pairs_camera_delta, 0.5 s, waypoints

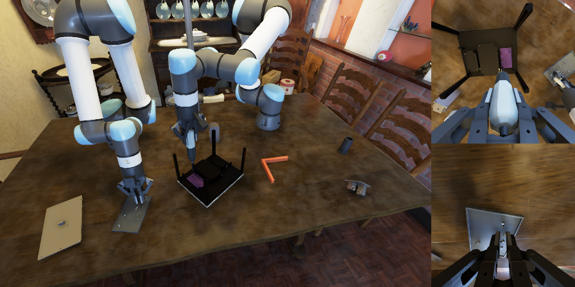R -294 206 744, 4 92 40, 99 -9 10, 10. L -95 -22 716, -1 76 65, -74 43 -51, 32. Camera 1446, 0 -76 -66

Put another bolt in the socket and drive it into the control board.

R: position x=-1 y=+6 z=+10 rotation rx=-4.0 ry=+0.4 rz=-0.4 | L: position x=+0 y=+3 z=+2 rotation rx=+0.0 ry=+0.0 rz=+0.0 grip=-10
